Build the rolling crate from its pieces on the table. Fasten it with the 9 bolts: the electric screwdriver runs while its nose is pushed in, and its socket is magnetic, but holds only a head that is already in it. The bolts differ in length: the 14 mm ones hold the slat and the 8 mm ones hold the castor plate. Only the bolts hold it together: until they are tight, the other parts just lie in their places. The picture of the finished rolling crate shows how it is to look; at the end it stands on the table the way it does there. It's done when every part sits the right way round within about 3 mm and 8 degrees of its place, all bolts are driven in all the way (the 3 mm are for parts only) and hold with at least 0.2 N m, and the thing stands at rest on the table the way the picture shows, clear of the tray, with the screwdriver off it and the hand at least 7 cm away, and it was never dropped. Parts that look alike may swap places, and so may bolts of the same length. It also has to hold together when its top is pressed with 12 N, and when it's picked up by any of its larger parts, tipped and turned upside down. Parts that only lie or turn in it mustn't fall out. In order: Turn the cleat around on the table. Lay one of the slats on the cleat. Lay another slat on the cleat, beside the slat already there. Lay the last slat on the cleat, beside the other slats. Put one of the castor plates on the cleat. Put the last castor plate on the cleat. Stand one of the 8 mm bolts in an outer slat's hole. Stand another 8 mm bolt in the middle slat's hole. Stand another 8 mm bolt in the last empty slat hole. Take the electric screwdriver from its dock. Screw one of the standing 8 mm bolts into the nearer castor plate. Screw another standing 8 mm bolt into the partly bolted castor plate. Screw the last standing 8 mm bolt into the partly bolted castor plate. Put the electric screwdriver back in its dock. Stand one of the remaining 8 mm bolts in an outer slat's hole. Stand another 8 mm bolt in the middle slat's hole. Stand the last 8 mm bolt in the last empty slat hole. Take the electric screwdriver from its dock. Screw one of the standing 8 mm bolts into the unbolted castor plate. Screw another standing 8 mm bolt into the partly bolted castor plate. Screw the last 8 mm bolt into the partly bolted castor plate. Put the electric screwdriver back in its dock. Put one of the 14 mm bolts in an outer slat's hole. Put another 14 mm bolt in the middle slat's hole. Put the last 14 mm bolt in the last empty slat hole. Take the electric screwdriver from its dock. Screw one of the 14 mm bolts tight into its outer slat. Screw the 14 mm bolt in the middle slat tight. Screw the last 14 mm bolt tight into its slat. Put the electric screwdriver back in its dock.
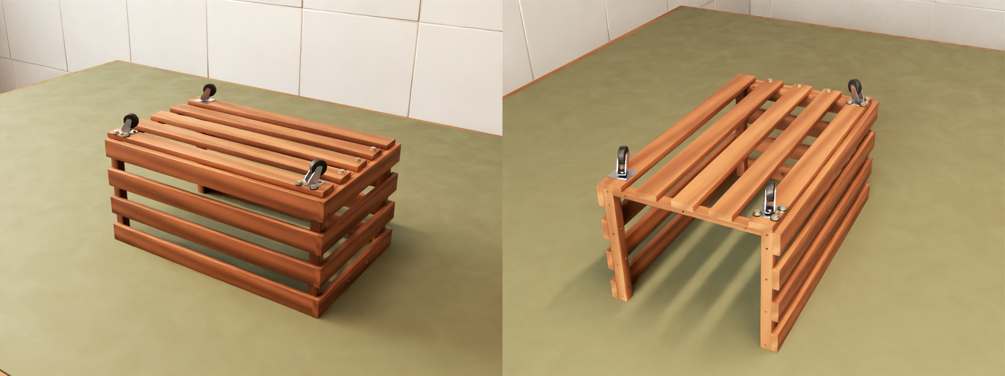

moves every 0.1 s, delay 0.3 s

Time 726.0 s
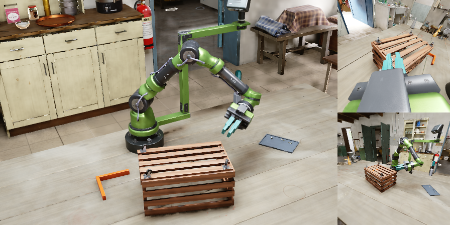C527 R545698585446527421420454539012e514636634

R514505530529485517500
R513505531529483517510
R514505533529482516500
R515505536528481515504
R515505538528480514500e500500499
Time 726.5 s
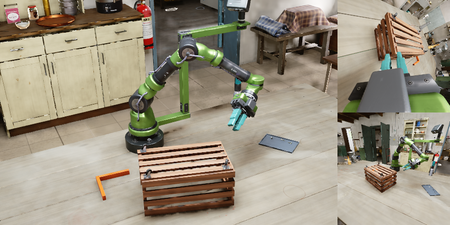C527 R554701601453552429440422483022e512634637

R515506539528479513504
R513506540527478512500
R513505542527477510503
R514505542527476509500
R513505542526475508504
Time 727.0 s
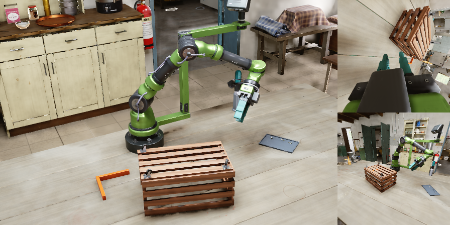C527 R561704622461574445478435427030e513634638

R513506543526475507500
R512506544526475506503
R511505544526474504500
R510503544525473501504e505507491
R509502544525473500500
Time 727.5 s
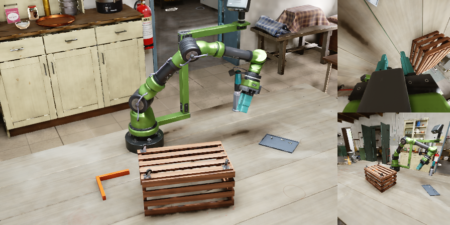C527 R568707646468590471526479406040e515636637

R509502544525474499503
R509503545524474497500
R509503544524473495500
R509502543524473494500
R509502542524474492503
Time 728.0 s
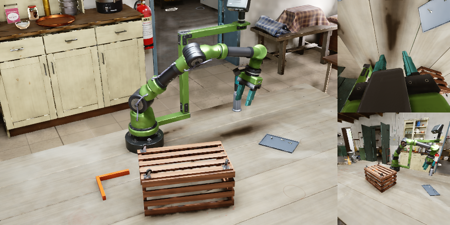C527 R573708670476597501570518431047e519641634

R509502541524475490500
R508501539523476489500
R507501538523476487500e511523487
R506501535522478486500
R505501530520480486500
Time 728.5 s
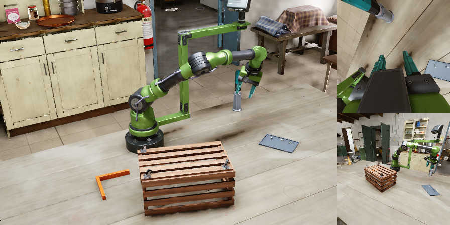C527 R578709693482592533596525484050e524649629

R503501524516484489500
R502500516511490492500
R501499508506495495500
hold
hold
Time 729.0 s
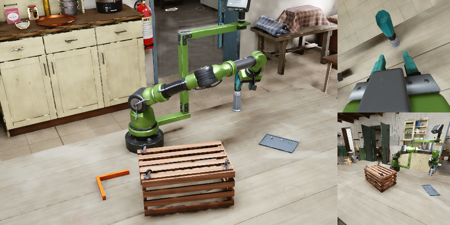C527 R580709708485581557598502521050e529659624

hold
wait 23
R500501502
R499503505500499500500
R497506510
R496510515500499500500
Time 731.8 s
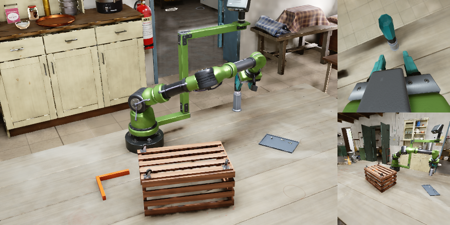C527 R580709708486580558597500523050e529660624

R496513519
R495513521500499500500
R495512521
R495510518
R497507514
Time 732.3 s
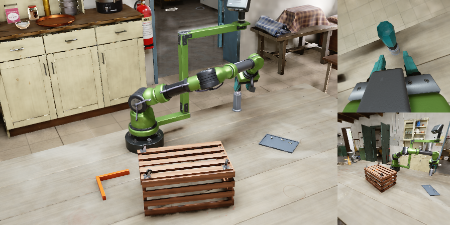C527 R578715717485580558597501525050e532662628

R498504508
R499502504
hold
R500500501
R500500500500500500460
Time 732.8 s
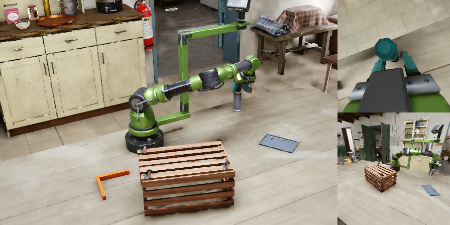C527 R576718723485580558597501525050e533664632

R500500500500500500460
R500500500500500500460
R500500500500500500460
R501500500500500500470
hold
hold
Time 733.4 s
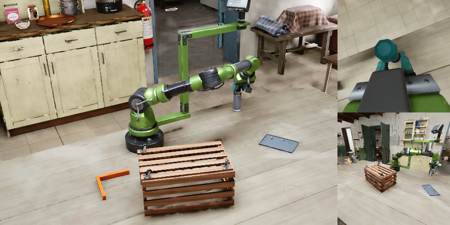C527 R576718723484580558597501525029e533664632

hold
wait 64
R501497500
R501493499
R500485499e498496498
R499478499
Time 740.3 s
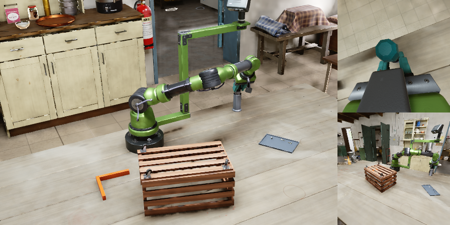C527 R576718723484580558597501525029e534664633

R499475498501500500500
R499473497502500500500
R500472497503500500500
R501472497503500501500
R502473497504500502500
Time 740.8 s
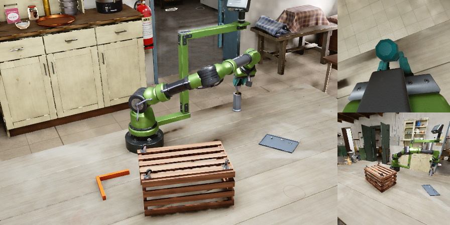C527 R576707722485580559597500525029e531659632

R502474497505500501500
R504476493505503501500
R508479488504508501500
R513483481503516501500
R517487474502524500500e481488472
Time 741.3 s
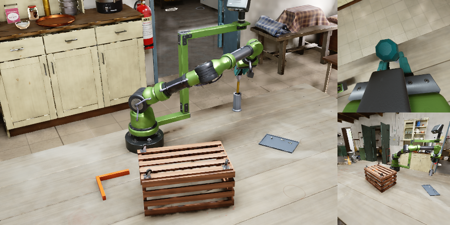C527 R577693720484575565597500523029e529656630

R518491463501530500500
R517492455500533500500
R514493452499534501500
R509493452499533501500
R507495450499531501500
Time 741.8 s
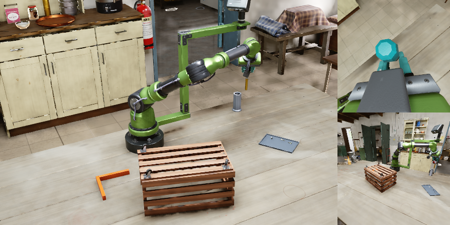C527 R586686703516573567597500477029e517647616

R506496447499530501500e460474497
R504496447499529501500
R503496448499529501500
R501496449499528501500
R498495450500527501500
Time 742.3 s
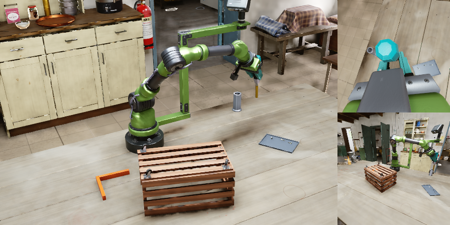C527 R590684676549574546568500427029e494632612

R497495449500527500500
R496495447499527500500
R494495448499526501500
R491496450500526501500
R488497450500526501500
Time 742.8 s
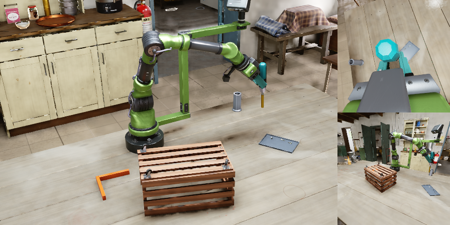C527 R589682648564575515522500402029e478621624

R486497449500526501500
R484496449500526501500
R483495450500526501500
R482495450500526501500
R481496450500526500500
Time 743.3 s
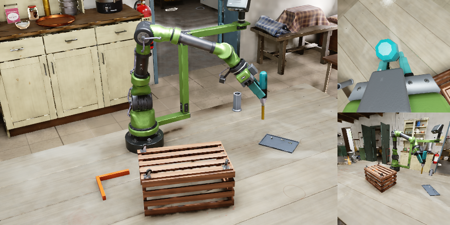C527 R582680620562577483473501404029e472616638

R480496451500527500500
R478494453500527501500
R476494454500528501500
R474494455500529501500
R472495456500530500500
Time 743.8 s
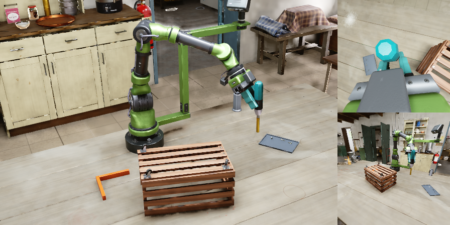C527 R572678593545578456430500429029e473616638

R470495457500530500500
R468496460501531500500
R466497464501532500500
R466497470501530500500
R468496475500526501500e505505486
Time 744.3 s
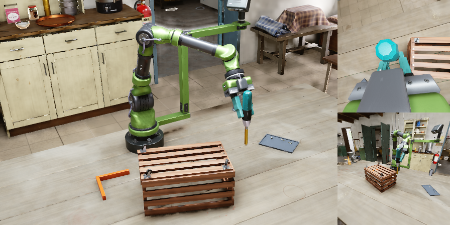C527 R556675569514579440402500479029e477618631

R475496484500519501500
R483497491500512500500
R492498497500506500500
hold
hold
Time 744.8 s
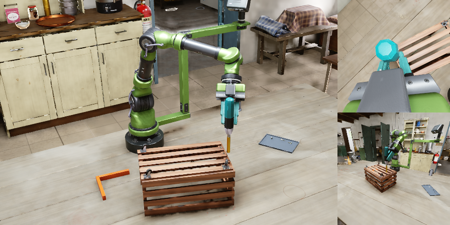C527 R541674557487579441402500521029e479620626

hold
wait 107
R500500500
R501502500
R501506500
R501510501
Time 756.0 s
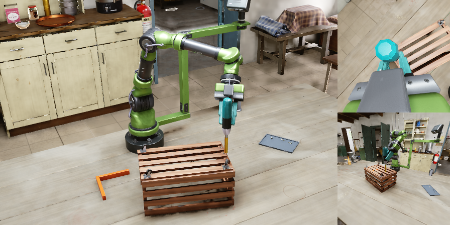C527 R541674557486579441403500523029e479620625

R502511501
R502510501
R501507500
R500504499
R500503500
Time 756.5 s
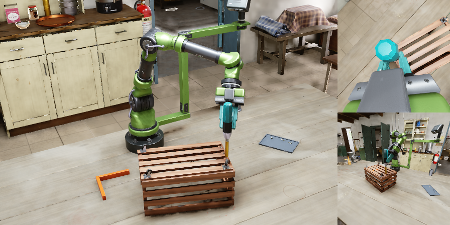C527 R542679557486579441403500523029e480621624

R500502500
R500502500
R500502500
R499503500
R499504501
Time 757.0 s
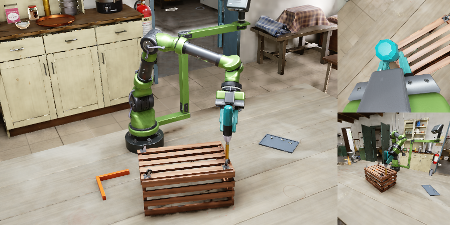C527 R542681557486579441403500523029e480621624

R499504501
R500504500
R500504500
hold
hold
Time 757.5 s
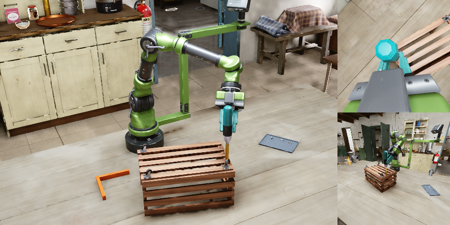C527 R542681557486579440403500523029e480621624

R500502500
R501501500
R500500499
R500498499
R500495500
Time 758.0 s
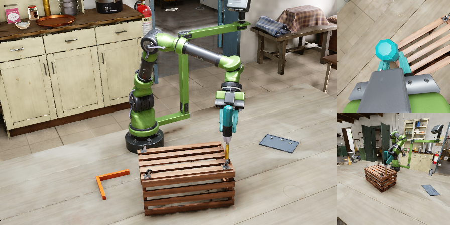C527 R542681557486579441403500523029e481621624

R500493500
R500493500
R500493501
R501491501
R501491500
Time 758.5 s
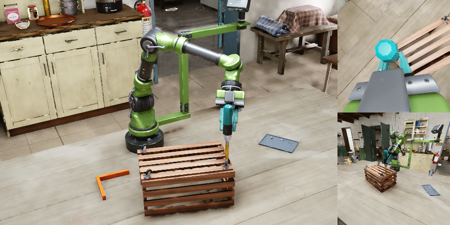C527 R542679557486579441403500523029e480621624

R500493499
R500496500
R500497500
R500497500
hold
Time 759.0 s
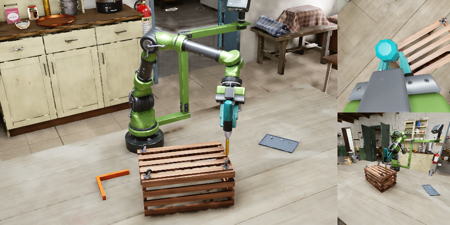C527 R542676557486579441403500523029e480621625

hold
hold
hold
hold
hold
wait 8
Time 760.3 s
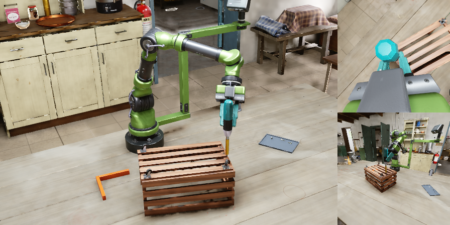C527 R542676557486579441403500523029e480621625

hold
hold
hold
hold
hold
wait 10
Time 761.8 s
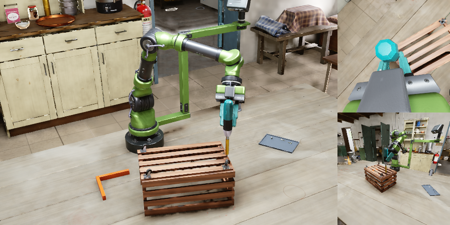C527 R542676557486579441403500523029e480621625

hold
hold
hold
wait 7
R499498500
R495496498499498500500
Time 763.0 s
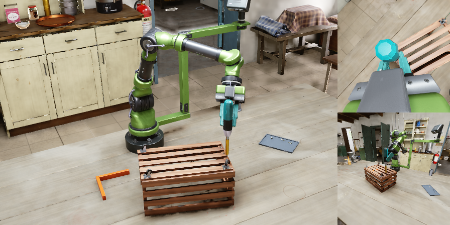C527 R542676557486579441403500523029e480621625

R488493496499494500500
R480491493500490500500
R473491491500487500500
R468494489500484500500
R466496488500482500500
R466496486500481501500
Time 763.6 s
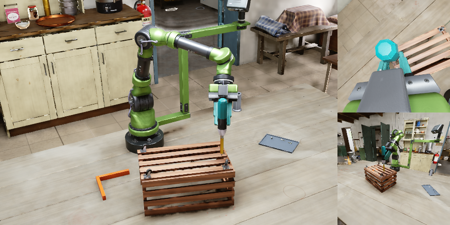C527 R534673554495579439400500509029e473617633

R467497486500481501500
R466498487500481500500
R464499488500481500500
R463499488500481500500
R464499488500481500500
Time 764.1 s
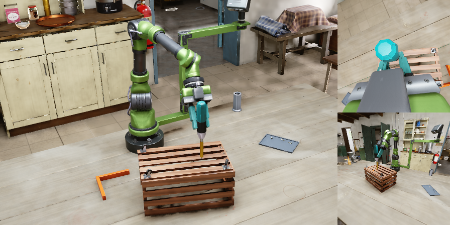C527 R515672547516580442404500473029e467615647

R464499488499481501500
R465498487499481501500
R466497488499481500500
R467498489500481500500
R468501489500481501500
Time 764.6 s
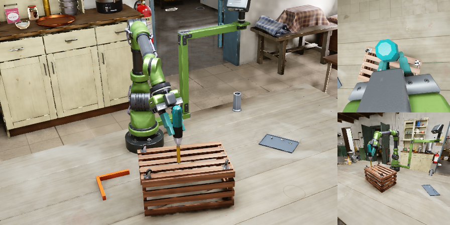C527 R496671540535580452419500441029e464615644

R471504490499483500500
R477508493499487500500
R483510495500491500500
R490511497500495500500
R495510499500498500500
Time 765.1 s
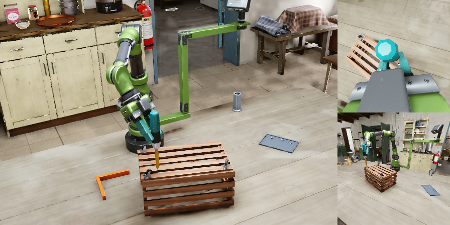C527 R480673534549580465441501419029e460617632

R498507500
R499504500
R500502500500499500500
hold
hold
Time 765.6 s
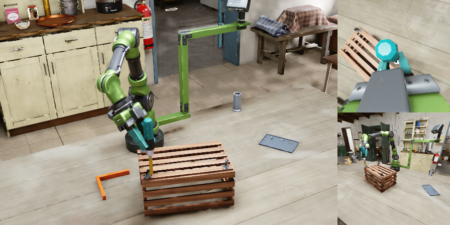C527 R477678534551580468445501416029e458618628

hold
hold
hold
hold
hold
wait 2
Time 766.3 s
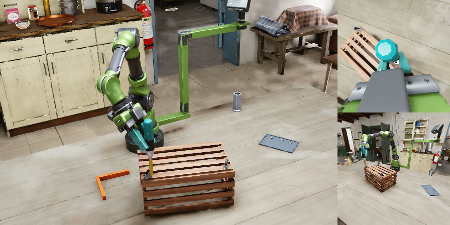C527 R477678534551580468446501416029e458618628

hold
hold
hold
hold
hold
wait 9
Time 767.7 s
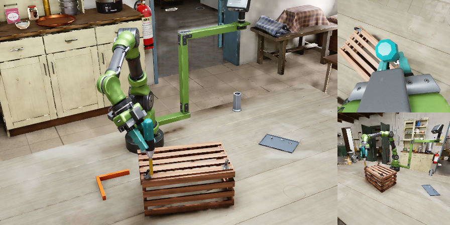C527 R477678534551580468446501416029e458618628

hold
hold
hold
hold
hold
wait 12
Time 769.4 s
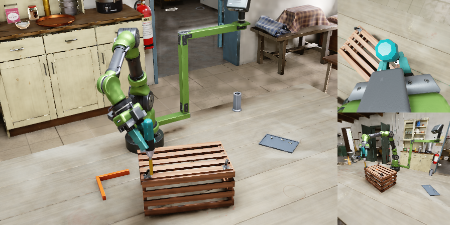C527 R477678534551580468446501416029e458618628

hold
hold
hold
hold
hold
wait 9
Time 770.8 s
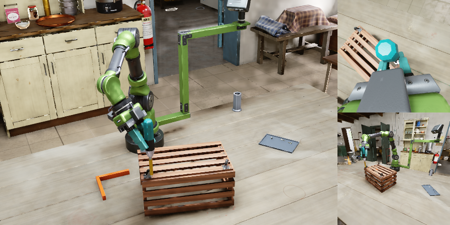C527 R477678534551580468446501416029e458618628

hold
hold
hold
hold
hold
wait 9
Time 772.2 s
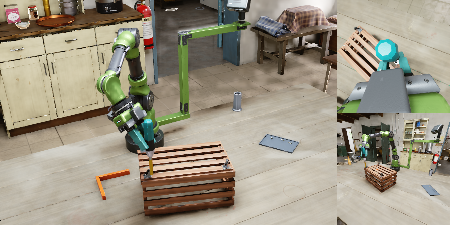C527 R477678534551580468446501416029e458618628

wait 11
R499499500
R498500501
R497501502
R497501502
R497501502
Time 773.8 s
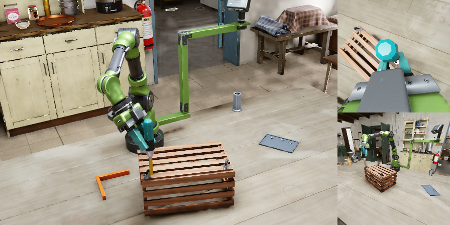C527 R477678534551580468446501416029e458618628

R498502501
R500502500
R500502500
R500502500
hold
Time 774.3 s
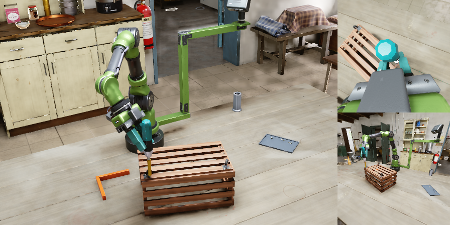C527 R475679534551580468446501416029e458618628

R500500500
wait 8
R500500500
hold
R499502500
R499503500
R500503500
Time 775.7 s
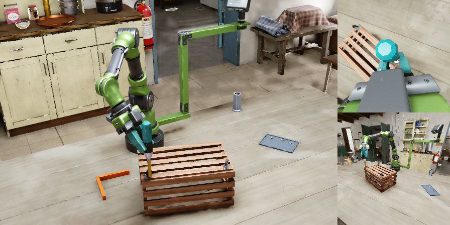C527 R475680534551580468446501416029e458618628

R500505500500500501500
R500505500
hold
R499504500
hold
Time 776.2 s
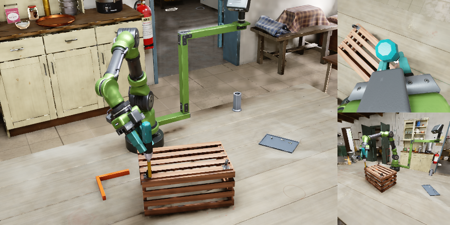C527 R475681534551580468446501416029e458618628

R499505500
R500505500
hold
hold
hold
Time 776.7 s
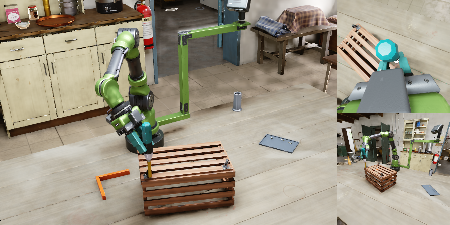C527 R475681534551580468446501416029e458618628

hold
R500505500
hold
hold
R500504499
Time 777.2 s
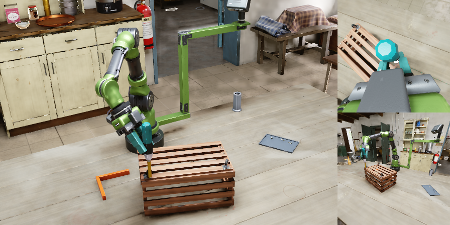C527 R475681534551580468446501416029e458618628

hold
hold
hold
hold
hold
